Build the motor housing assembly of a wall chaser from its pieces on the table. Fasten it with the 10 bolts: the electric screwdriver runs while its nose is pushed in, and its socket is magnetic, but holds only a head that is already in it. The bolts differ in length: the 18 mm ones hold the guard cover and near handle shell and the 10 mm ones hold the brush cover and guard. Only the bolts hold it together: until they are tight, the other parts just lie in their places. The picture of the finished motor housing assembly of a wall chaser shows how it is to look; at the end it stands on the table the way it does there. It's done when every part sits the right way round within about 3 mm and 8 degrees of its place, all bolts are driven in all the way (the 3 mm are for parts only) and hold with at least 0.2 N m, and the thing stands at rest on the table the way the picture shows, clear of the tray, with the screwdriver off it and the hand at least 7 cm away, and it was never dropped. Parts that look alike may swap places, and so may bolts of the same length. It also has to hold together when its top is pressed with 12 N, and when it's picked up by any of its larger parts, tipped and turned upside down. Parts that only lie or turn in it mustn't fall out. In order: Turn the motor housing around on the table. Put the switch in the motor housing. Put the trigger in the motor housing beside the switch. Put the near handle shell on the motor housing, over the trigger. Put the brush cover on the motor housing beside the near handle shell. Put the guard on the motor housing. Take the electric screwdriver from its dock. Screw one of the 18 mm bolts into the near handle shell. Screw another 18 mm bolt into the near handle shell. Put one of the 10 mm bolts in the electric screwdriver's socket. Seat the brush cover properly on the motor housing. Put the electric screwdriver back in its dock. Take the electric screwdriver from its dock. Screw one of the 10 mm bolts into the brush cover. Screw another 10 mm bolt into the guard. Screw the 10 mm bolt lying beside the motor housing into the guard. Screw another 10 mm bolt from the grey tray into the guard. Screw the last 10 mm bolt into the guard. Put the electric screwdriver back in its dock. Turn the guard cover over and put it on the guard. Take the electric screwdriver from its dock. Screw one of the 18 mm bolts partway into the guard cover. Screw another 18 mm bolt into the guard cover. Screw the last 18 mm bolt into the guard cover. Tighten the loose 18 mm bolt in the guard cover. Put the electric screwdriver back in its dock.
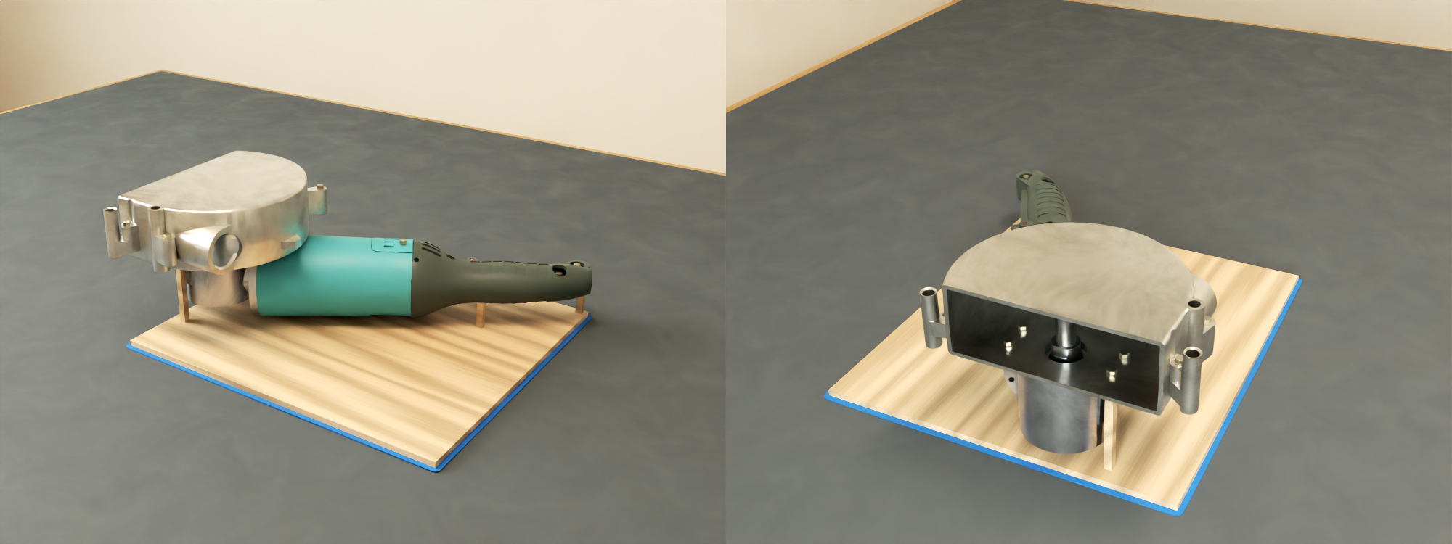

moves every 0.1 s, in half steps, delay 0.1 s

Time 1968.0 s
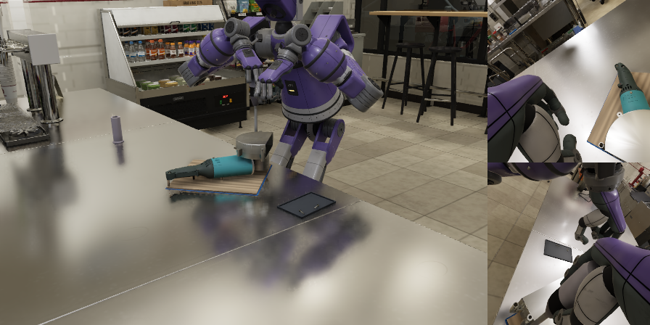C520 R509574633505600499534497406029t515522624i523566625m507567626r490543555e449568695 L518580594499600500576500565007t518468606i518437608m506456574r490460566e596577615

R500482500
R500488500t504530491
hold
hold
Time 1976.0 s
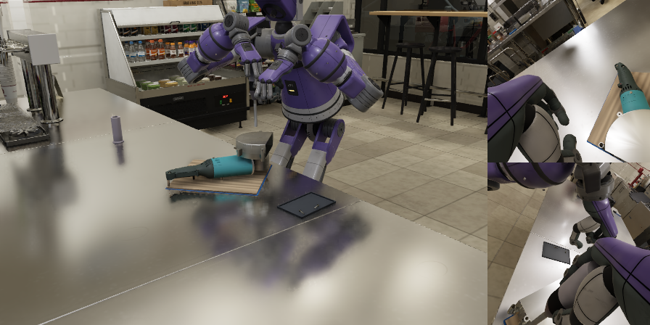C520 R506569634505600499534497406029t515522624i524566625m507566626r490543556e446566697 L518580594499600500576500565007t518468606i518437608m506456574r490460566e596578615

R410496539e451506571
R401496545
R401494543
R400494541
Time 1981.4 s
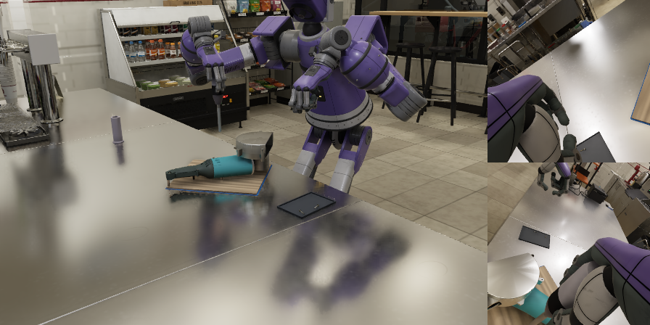C520 R477571625505600499534497406029t515522624i524565625m507566626r490543555e454569704 L541580563499600500576500565006t518468606i518438608m506456574r490460566e619578584

L500558466507504508500t501490495i502509495r500500497
L501574457508504510500t501489495i502510495m500500497r500500497
L499584451509504512500i501507497m500500497r500500497
L497586450509502512500t499507503i498494504m500500502r500500503
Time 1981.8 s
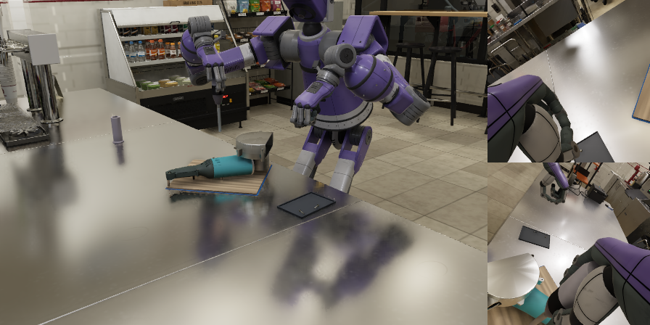C520 R477571625505600499534497406029t515522624i524565625m507566626r490543555e454569704 L541592556494600506577501563000t519459602i520447603m506456571r490460563e624583587

L495588446510502511500t499507503m500501503
L495588446510504511500t499506503
L494590449509504512500m500500502
L495592451509504512500t500501501
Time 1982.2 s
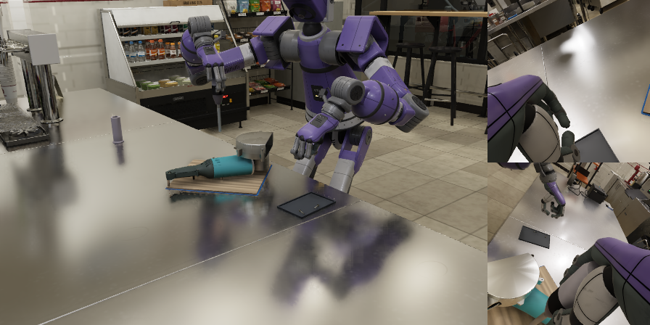C520 R477571625505600499534497406029t515522624i524565625m507566626r490543556e454569704 L540613544485598515579503561001t517465606i518441607m506457573r490460566e623590592

L497588452508504510500
L499578456506502511500
L499564468505502507500
L500546483503500503500
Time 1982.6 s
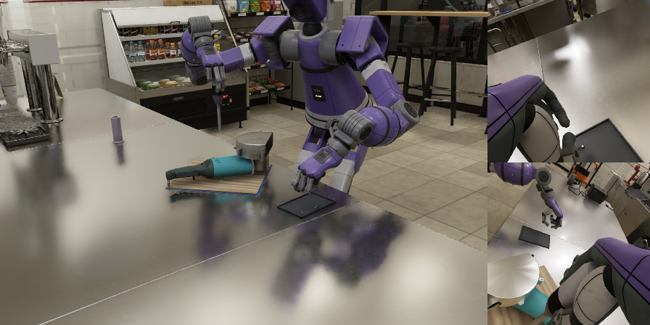C520 R477571625505600499534497406029t515522624i524565625m507566626r490543555e454569704 L539631534478595521580505560002t517466606i518440607m507457574r490460566e616594593

L499524492501500502500
hold
L500500500
hold
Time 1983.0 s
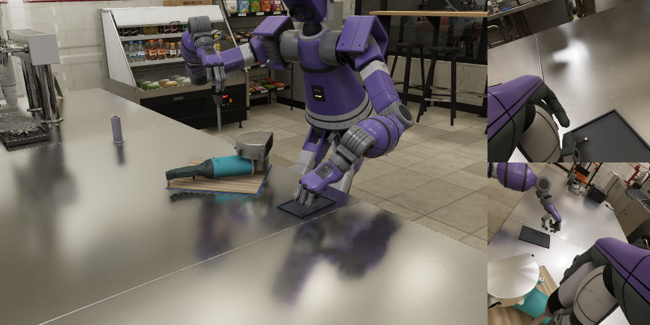C520 R477571625505600499534497406029t515522624i524565625m507566626r490543555e454569704 L539636532477595522580505559002t517466606i518440607m507457574r490460566e615595593

hold
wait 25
L497512503
L495530508
L495536510
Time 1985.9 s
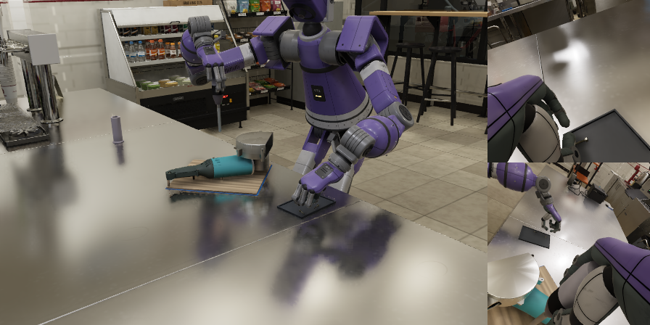C520 R477571625505600499534497406029t515522624i524565625m507566626r490543555e454569704 L539638533477595522580505559002t517466606i518440607m507457574r490460566e614596594

L497530510499500498500
L498520505
L498510501
L499506498
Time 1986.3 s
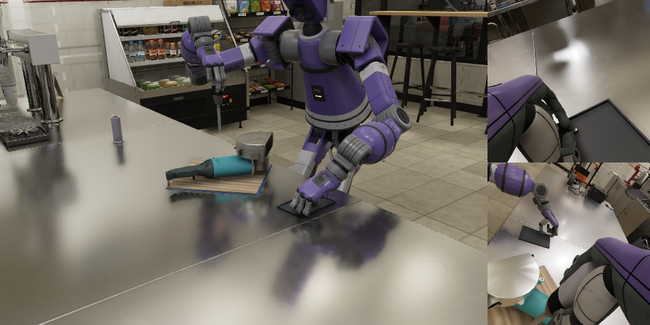C520 R477571625505600499534497406029t515522624i524565625m507566626r490543556e454569704 L538643534478595522580505559002t517466606i518440607m507457574r490460566e613597595

hold
hold
L500500500
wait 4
Rt502531490
hold
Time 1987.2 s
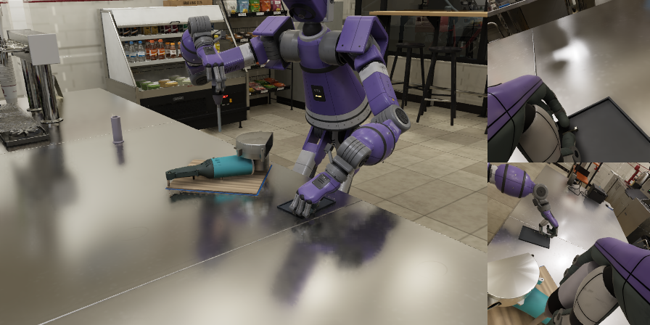C520 R477571625505600499534497406029t515522624i524565625m507566626r490543555e454569704 L538644534478595522580505559002t517466606i518440607m507457574r490460566e613597595

hold
Rt503531490
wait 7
L500502500
L501504502
hold
Li500500501
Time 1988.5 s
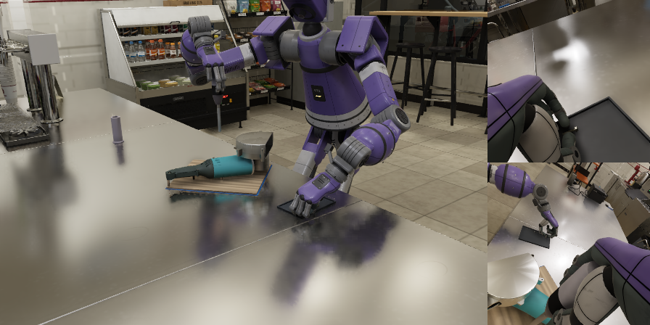C520 R477571625505600499534497406029t515522624i524565625m507566626r490543555e454569704 L538644534478595522580505559002t517466606i518441607m507457574r490460566e613598595

L500504500
Rt504531490
hold
hold
Rt503531490
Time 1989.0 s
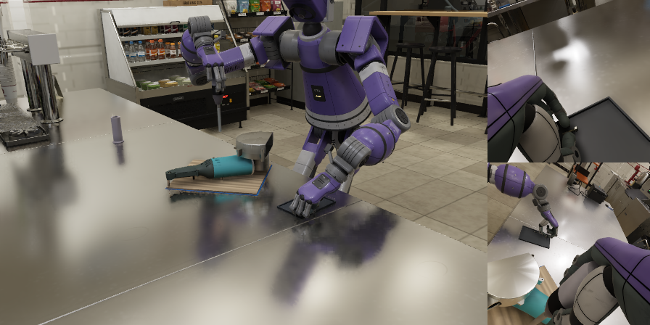C520 R477571625505600499534497406029t516522624i524566625m507566626r490543556e454569704 L538644534478595522580505560002t518466606i518441607m507457574r490460566e613598595

hold
Li500499500
Li499499501
Lt500496500i500504500
hold
L501502502t500496500i501505500
Li501505500
L500502500
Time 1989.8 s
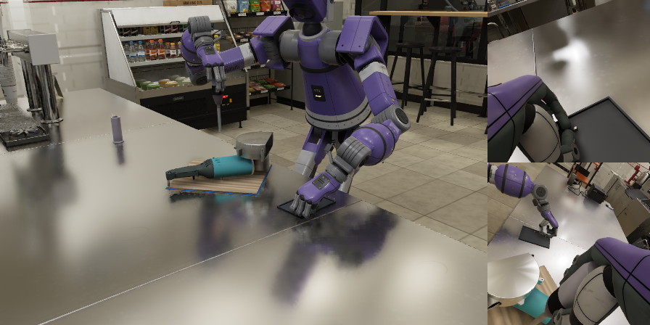C520 R477571625505600499534497406029t516522624i524566625m507566626r490543556e454569704 L538644534478595522580505559000t518462606i519445608m507457574r490460566e613598595

L502496499t500497500i500503500
L500502500t500496500
Lt500500499i500501499
Lt500496497i501505497m500500499r500500499
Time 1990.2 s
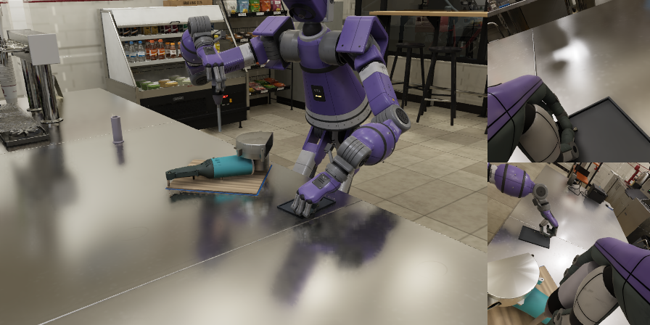C520 R477571625505600499534497406029t516522624i524566625m507566626r490543556e454569704 L538644534478595522580505560000t518460607i519448609m507457574r490460566e613598595

Lt501492494i502510493m500500497r500500497
Lt502488493i503512492
Li502512492m500500497r500500497e494508507
Lm500500497r500500497
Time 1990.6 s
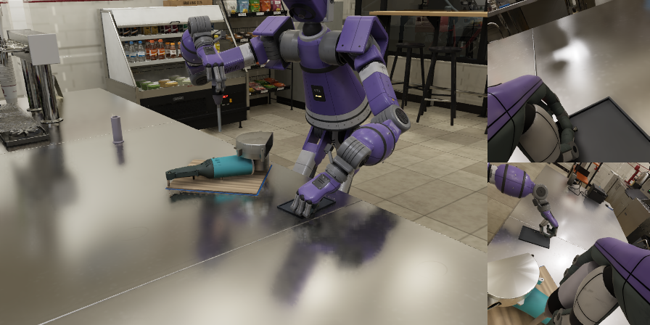C520 R477571625505600499534497406029t516522624i524566625m507566626r490543556e454569704 L538644534478595522580505559000t518460606i519448608m507457571r490460563e613598596

Rt502531490 Lm500500497r500500497
Lm500500497r500500497
Lm500500497r500499497
Lm500500497
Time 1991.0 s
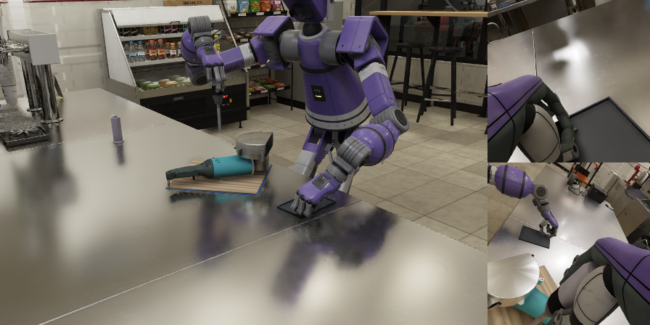C520 R477571625505600499534497406029t515522624i524565625m507566626r490543555e454569704 L538644534478595522580505560000t518460606i520448608m507457568r490460560e612599596

Rt503531490 Lm500500497r500499498
Lr500499498
Lm500499498
Lr500499499
Lm500499499
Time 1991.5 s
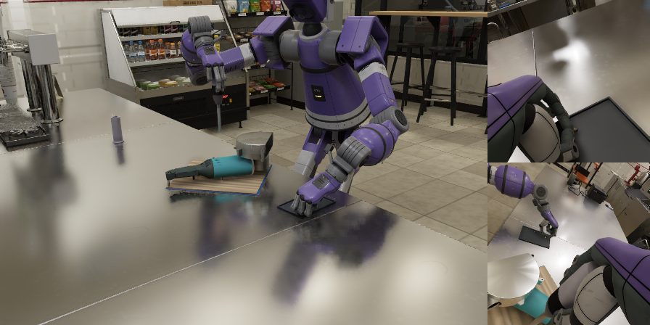C520 R477571625505600499534497406029t515522624i524565625m507566626r490543555e454569704 L538644534478595522580505560000t518460606i520448608m507455563r490457556e612599596

Lm500499499
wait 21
Rt504531490
hold
hold
Rt503531490
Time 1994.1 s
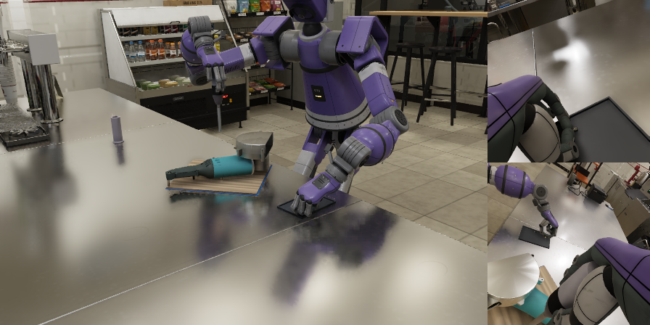C520 R477571625505600499534497406029t516522624i524566625m507566626r490543556e454569704 L538644534478595522580505560000t518460606i520448608m507455562r490457556e612599596

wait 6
Rt502531490
hold
hold
hold
Ri498485495
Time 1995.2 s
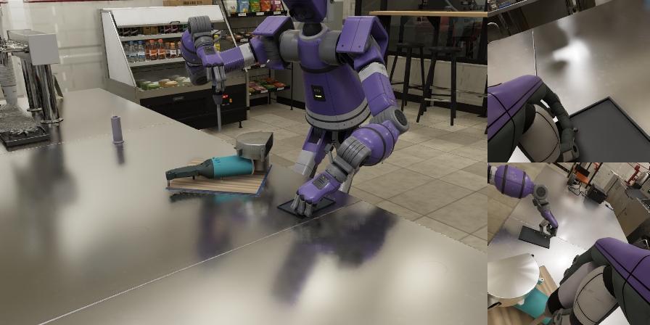C520 R477571625505600499534497406029t515522624i524565625m507566626r490543555e454569704 L538644534478595522580505560000t518460606i520448608m507455562r490457556e612599596

hold
hold
hold
hold
hold
Rt503531490
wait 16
R501496497499502498500
R510490486498506494500 L498496501
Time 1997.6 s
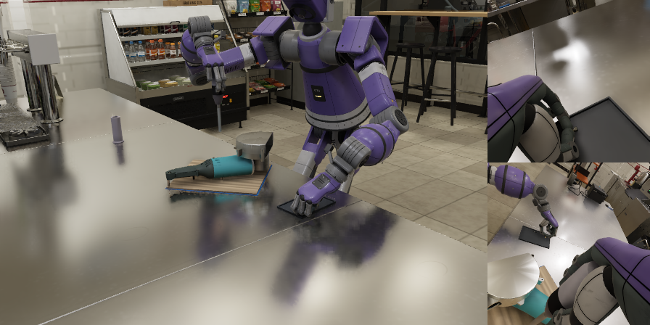C520 R477571625505600499534497406029t515522624i524565625m507566626r490543555e454569704 L538644534478595522580505560000t518460606i520448608m507455562r490457556e612599596

R519486472493512488500 L498490501
R531490446487524477500 L499482498
R541496425485534469500 L501476497
R549500418483536466500 L502468499
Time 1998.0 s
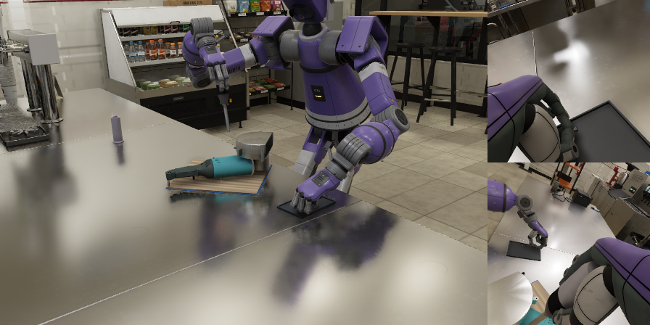C520 R484569613520597489516486402029t515522624i524565625m507566626r490543555e456573698 L538641534478595522580505560000t518460606i520448608m507455562r490457556e613598595

R553502417482538462500 L501460504503500501500
R555500418480540463500 L501456508507498506500
R556498420481538465500 L500458513514498510500
R560500419481538465500t504531490 L498474518523498515500
